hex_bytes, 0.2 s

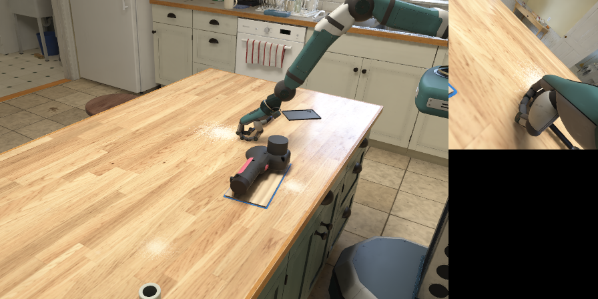R 119 658 1292, 0 100 -7, -95 2 30, 0, tips 18 40 105, 20 53 107, 7 44 70. Base. Camera 653, 2 47 88, 100 -4 0

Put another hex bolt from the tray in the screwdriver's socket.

7FB7FB7E7800800800FFF8008008008008008008008007F4800800800
